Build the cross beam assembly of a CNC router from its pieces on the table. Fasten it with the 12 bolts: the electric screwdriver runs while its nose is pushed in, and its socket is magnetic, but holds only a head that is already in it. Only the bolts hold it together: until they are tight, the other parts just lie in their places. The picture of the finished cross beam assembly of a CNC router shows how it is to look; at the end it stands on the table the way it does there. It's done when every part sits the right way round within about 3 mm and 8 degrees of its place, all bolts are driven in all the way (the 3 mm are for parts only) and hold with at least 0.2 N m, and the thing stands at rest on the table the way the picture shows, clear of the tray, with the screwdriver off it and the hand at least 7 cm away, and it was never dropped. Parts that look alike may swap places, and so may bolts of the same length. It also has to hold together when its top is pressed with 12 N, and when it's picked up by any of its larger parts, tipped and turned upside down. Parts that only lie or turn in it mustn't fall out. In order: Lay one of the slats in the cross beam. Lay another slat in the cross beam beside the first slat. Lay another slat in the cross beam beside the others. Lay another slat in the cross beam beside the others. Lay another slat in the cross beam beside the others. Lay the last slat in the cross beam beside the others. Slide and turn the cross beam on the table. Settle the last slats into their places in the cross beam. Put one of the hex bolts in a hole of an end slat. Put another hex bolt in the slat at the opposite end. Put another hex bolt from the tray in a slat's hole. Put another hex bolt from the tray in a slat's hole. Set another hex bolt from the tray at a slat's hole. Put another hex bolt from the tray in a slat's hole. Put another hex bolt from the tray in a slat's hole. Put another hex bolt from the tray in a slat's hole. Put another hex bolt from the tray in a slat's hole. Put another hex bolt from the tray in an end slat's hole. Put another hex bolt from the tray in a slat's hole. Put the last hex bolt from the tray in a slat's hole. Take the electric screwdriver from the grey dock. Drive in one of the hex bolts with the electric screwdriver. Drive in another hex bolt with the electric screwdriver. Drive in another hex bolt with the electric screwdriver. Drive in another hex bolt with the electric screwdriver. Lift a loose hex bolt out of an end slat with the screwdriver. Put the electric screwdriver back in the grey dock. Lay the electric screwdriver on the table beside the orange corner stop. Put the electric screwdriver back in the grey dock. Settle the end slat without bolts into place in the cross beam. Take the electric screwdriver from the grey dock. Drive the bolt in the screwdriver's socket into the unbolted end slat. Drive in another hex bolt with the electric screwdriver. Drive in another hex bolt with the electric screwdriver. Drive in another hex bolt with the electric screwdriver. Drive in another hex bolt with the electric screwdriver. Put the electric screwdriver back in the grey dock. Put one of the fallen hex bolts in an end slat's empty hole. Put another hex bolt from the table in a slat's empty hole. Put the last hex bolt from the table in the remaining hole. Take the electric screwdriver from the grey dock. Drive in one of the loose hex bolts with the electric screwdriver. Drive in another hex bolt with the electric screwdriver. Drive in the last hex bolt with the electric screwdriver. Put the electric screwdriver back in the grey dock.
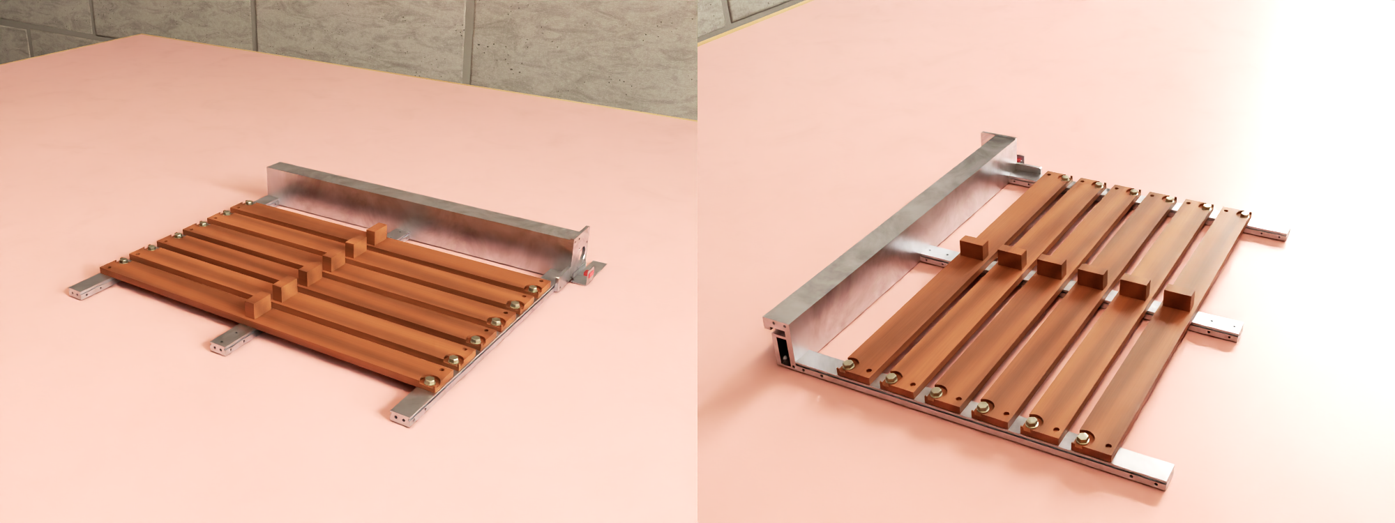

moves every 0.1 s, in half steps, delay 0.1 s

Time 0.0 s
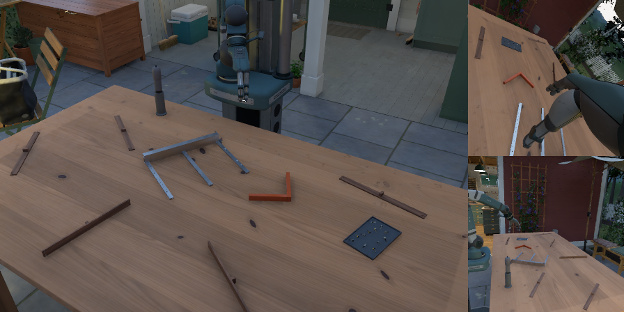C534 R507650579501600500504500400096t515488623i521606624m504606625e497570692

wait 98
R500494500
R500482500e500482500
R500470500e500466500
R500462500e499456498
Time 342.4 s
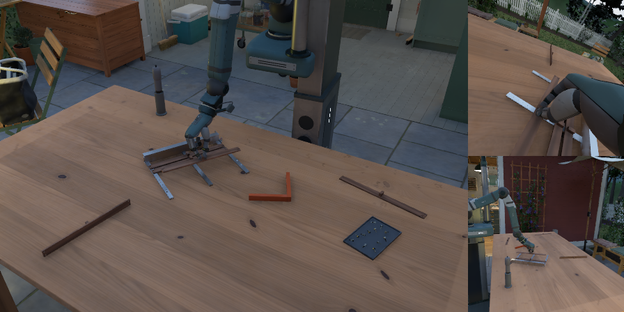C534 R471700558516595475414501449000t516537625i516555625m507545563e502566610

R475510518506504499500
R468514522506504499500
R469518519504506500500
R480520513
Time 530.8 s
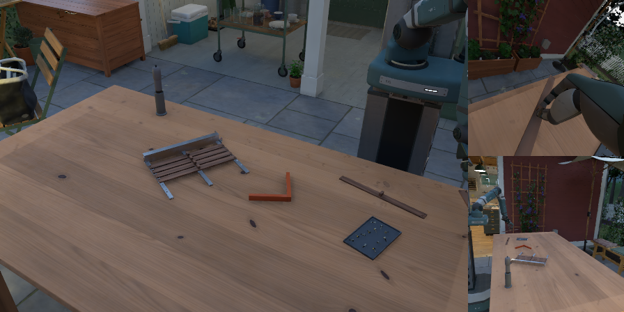C534 R669694473519598496488498401000t515537624i516555625m506545563e657560533

B447500501
B455500500
R496502497 B465500500
B478500500
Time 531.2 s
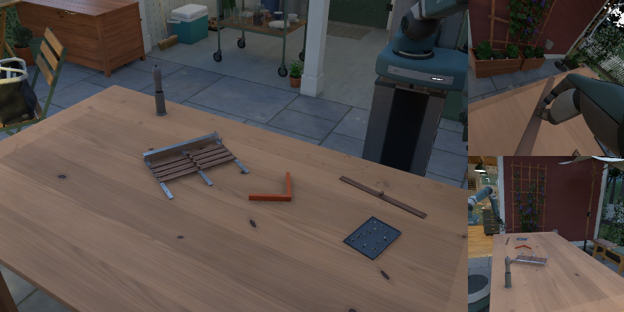C534 R679694490519598496489498401000t515537624i516555625m506545563e666560547

hold
R495500496 B499500495
R486500496500502500500 B501500487
R477500499500504500500 B500500477
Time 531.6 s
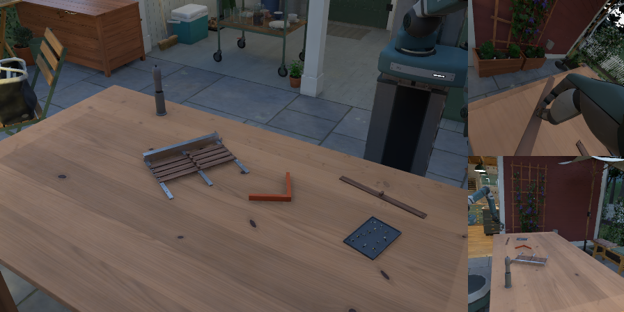C534 R681694495518598496488498401000t515537624i516555625m506545563e668560552

R466500500500506500500 B500500468
R462500500500508500500t502508498 B500500459
R460500501500508500500 B500500451
R462498502500508500500 B500500443
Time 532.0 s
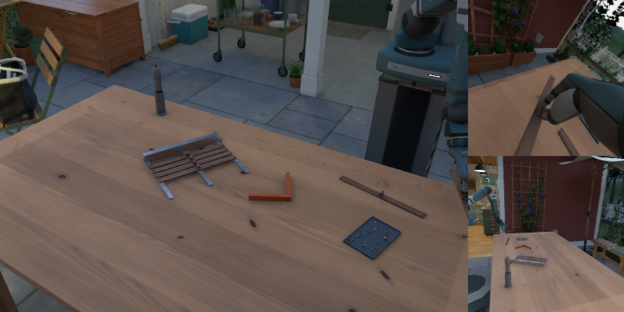C534 R662694494517598494474498403000t515537624i516555625m506545563e657560552

R463498504500508500500i501492498 B500500437
R469500505500506500500 B500500432
R472500506498506501500 B500500427
R475500509498506501500 B500500423
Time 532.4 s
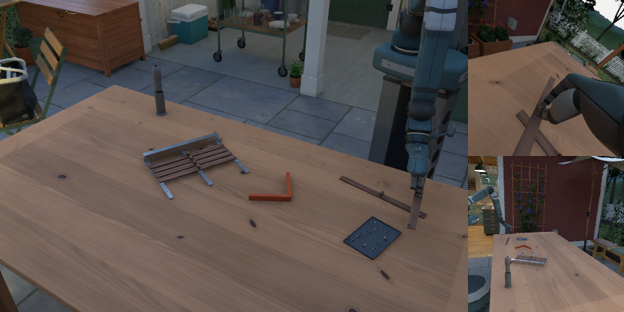C534 R629694500515598490452498412000t515537624i516555626m506545563e638559557

R480500509500504500500 B500500421
R486500508t501508498 B500500419
R491500505500502500500 B500500420
B500500420
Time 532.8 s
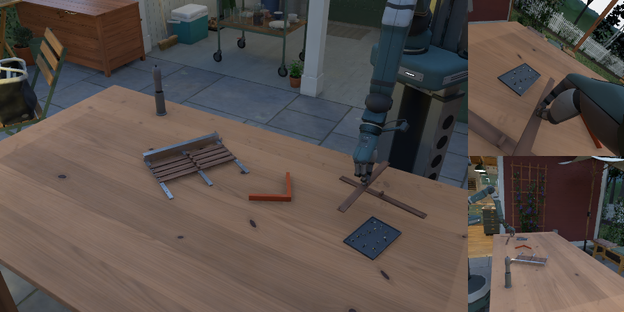C534 R594694515512598486430498429000t516537624i516555626m506545563e618559567

B500500422
R504498498 B500500426
R508498493500498500500 B500500430
R510500490500496500500 B500500434
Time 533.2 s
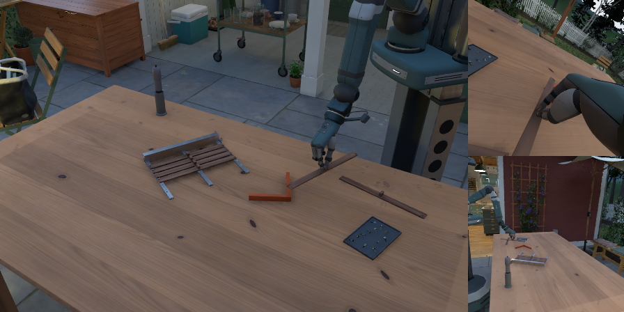C534 R568694536508598483415498447000t515537624i516555626m506545563e603559581

R513500486500496500500 B500500441
R516500483500494500500 B500500448
R517500477500494500500 B500500457
R520500473500492500500 B500500465
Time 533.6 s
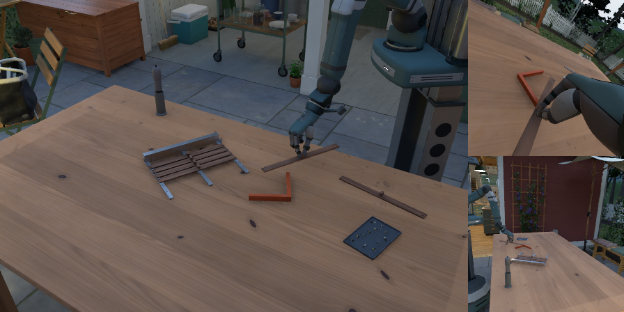C534 R553694553505598482408498461000t515537624i516555626m506545563e596559592

R521498471500492500500 B500500474
R522498470500492500500 B500500483
R523500467500492500500 B500500492
R521500468500492500500t500507497 B504500498
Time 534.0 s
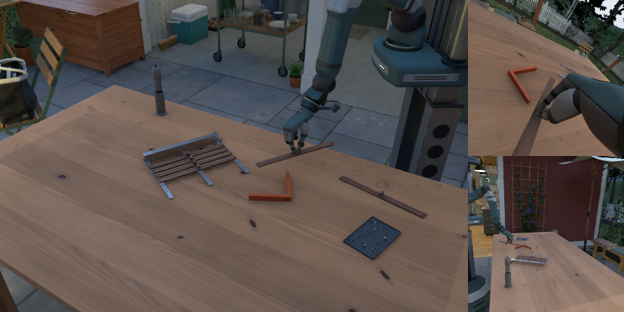C534 R551694556505598482407498463000t515537624i516555626m506545563e595559594

R520500473500494500500 B514500501
R511500483499496498500 B525500501
R503502489499498498500 B535500501
Rt501508498 B545500501
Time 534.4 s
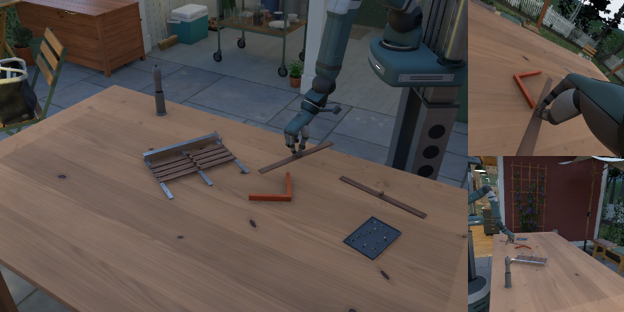C534 R549694551506598482409498459000t515537624i516555626m506545563e591560592

B553500501
B558500501
B563500501
R502500499 B566500501
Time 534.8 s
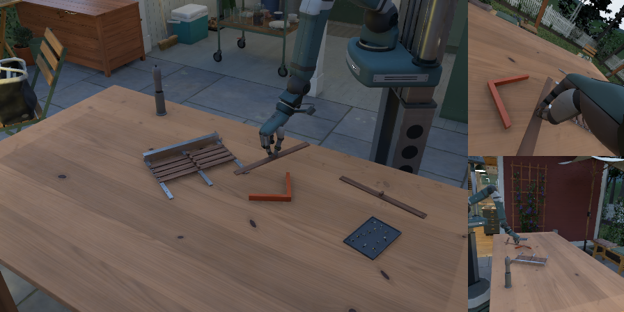C534 R527694551506598482409498459000t515537624i516555626m506545563e569560591

R500500500 B566500500
B564500500
B561500501
B555500501
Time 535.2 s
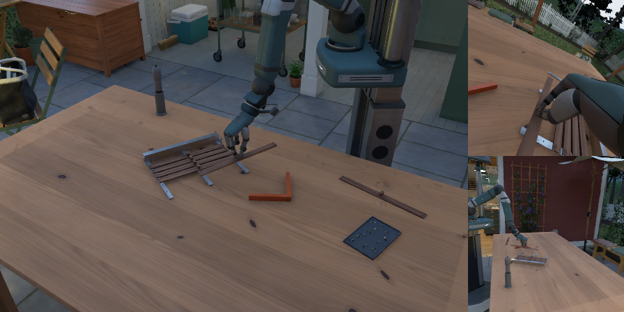C534 R499694550506598482409498459000t515537624i516555626m506545563e541560591

B548500501
B539500500
B529500500
B518500500
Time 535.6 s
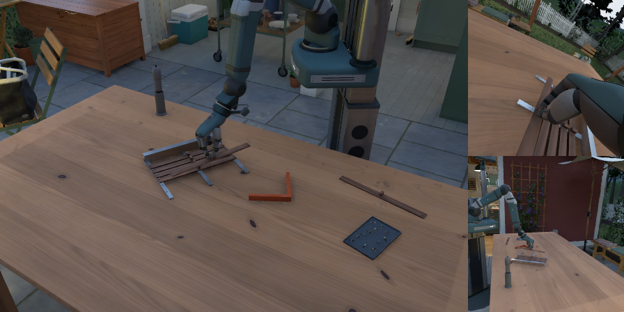C534 R478694550507598482409498458000t515537624i516555626m506545563e520560591

hold
hold
hold
Rt502507498
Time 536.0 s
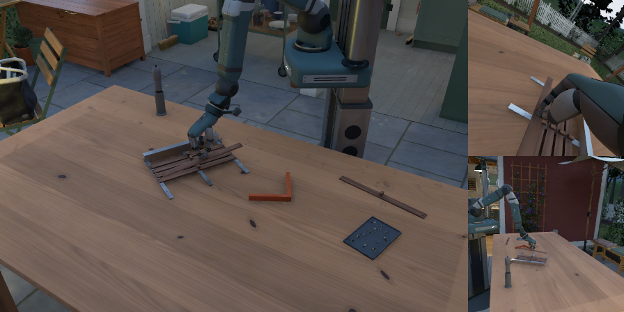C534 R473694550506598482409498458000t515537624i516555626m506545563e515560591

hold
hold
hold
hold
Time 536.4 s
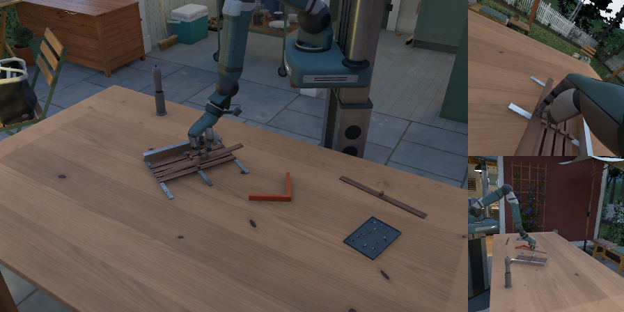C534 R473694550506598482409498458000t515537624i516555626m506545563e515560591

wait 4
Rt501507498
hold
Ri502491497
hold
hold
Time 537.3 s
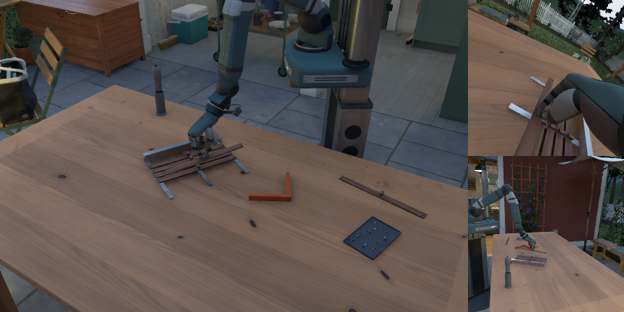C534 R473694550506598482409498458000t515537624i516555626m506545563e515560591

hold
hold
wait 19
Rt502508498
hold
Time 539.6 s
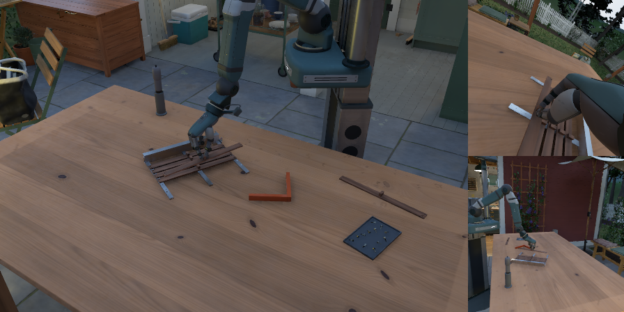C534 R473694550506598482409498458000t515537624i517554626m506545563e515560591

hold
hold
R498510501499498503500
R494524501499496507500
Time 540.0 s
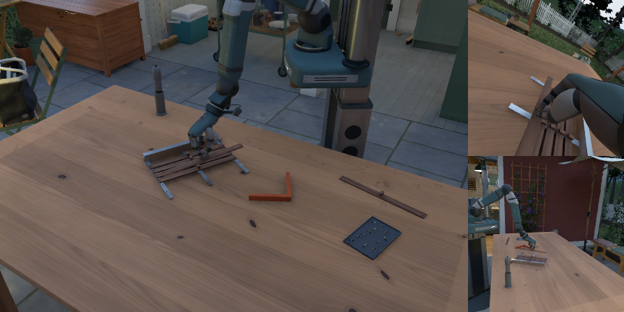C534 R473694550506598482409498458000t516537624i517554626m506545563e515560591

R491536500499496510500
R491542500498498508500
R493538499498498505500
R498532501
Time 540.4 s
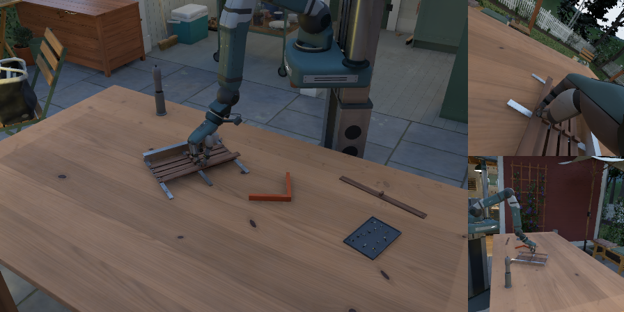C534 R471703550501598481410492456000t516537624i517554626m506545563e511567589

R498520501
hold
hold
hold
hold
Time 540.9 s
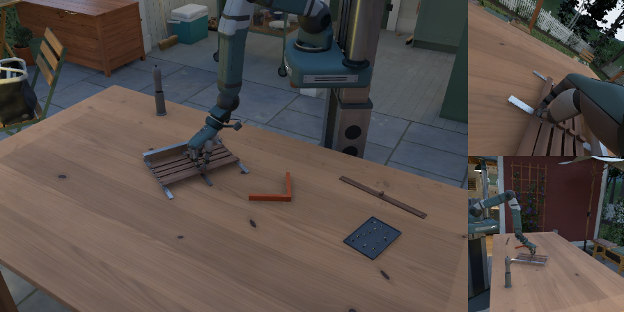C534 R471706550500598481411492456000t516537624i517554626m506545563e509571588

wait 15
R499504503
R498506508502500499500
R497506506
R497506504502500499500
R500506500
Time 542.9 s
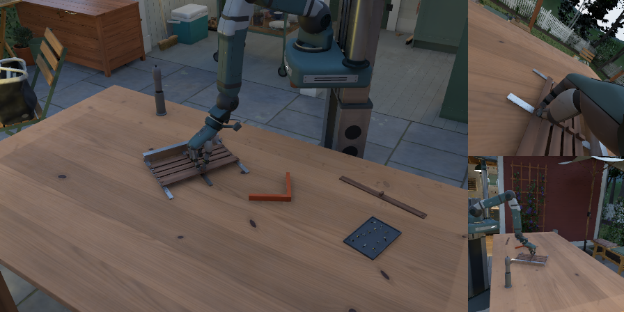C534 R471707551501598482411492456000t516537624i517554626m506545563e509572588

hold
R500502500499502498500
R502502499497502499500
R503502496497502499500t500507498i501491497
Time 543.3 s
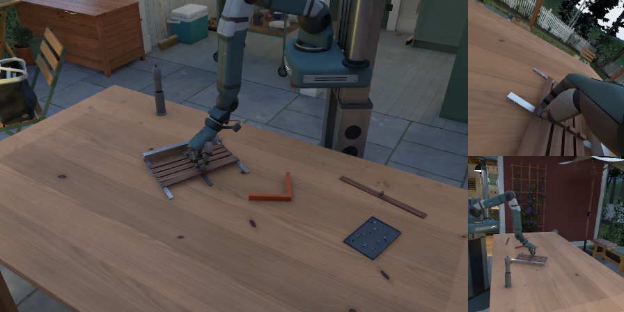C534 R471708551501598482410493456000t516538624i517554626m506545563e509572588

R503500496497502499500
R502500499497502499500
R501504502496502502500
hold
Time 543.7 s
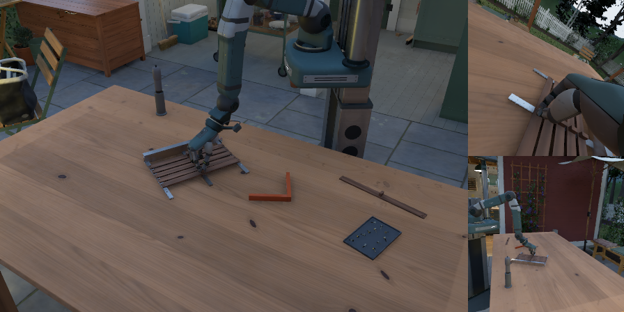C534 R471708551501598480410493458000t516538624i517553626m506545563e509573587

R501504502499500503500
hold
hold
R500504500500500500500
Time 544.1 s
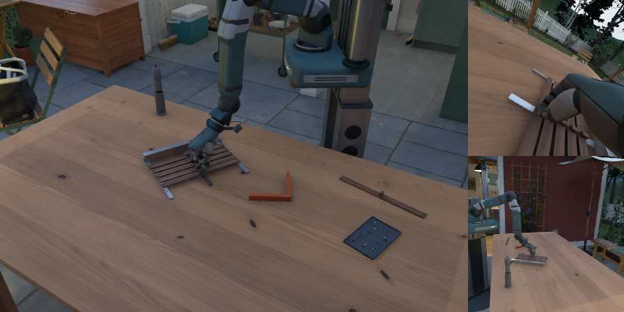C534 R471708551500598479410491458000t516538624i517553626m506545563e508574587

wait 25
R498500501501500497500
R497496499503500496500
Rt500507498
R499498498499500498500
R499498498499502498500i501493497
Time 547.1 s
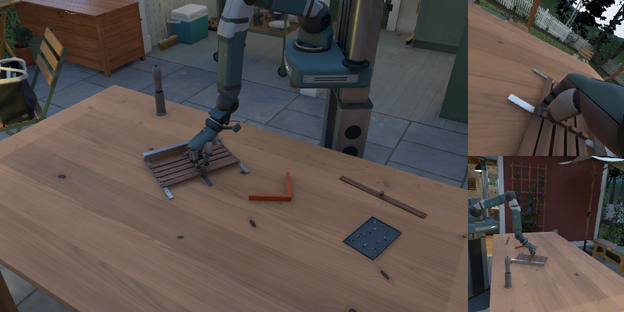C534 R471708551501598480410493458000t516538624i517552626m506545563e509573588

hold
R500502500498500501500i501494498
R503504501497500504500
R503504501
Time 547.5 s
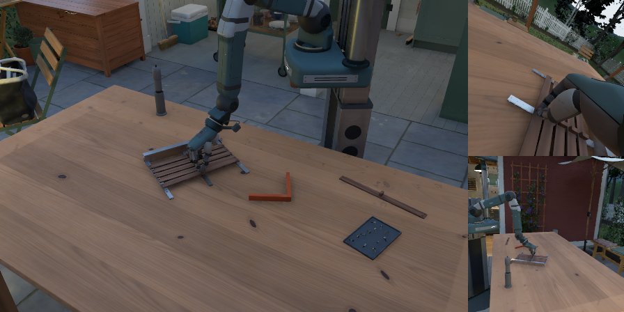C534 R471708550502598479409493459000t515539624i517551625m506545563e509573587

R503506501498500501500
Ri500493497
hold
R500504500500500500500
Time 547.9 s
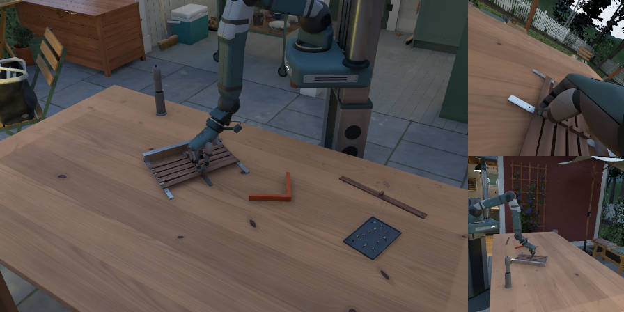C534 R471708550500597478409491459000t515540624i517551625m506545563e508574587

hold
hold
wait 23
R501500502t500505498
R501494502
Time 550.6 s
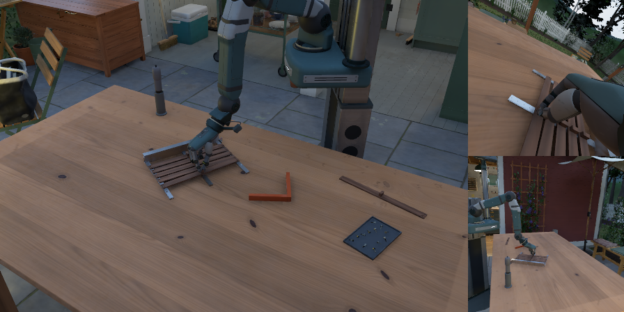C534 R471708550500597478409491459000t515540624i517551625m506545563e508574587

R500490500t501507498
R500486500i501494498
R503488501498504496500
R503494501497506495500
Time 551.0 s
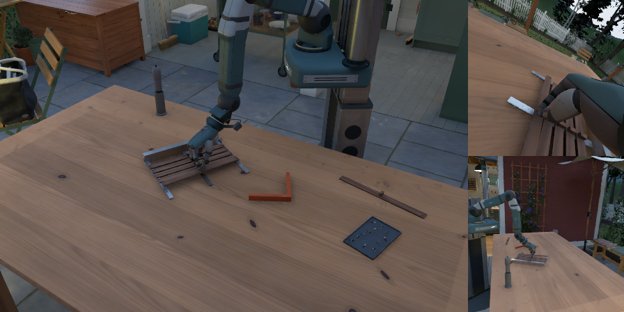C534 R471706550500597478409491459000t514539624i517551625m506545563e509572588

R500498500497506495500
hold
hold
hold
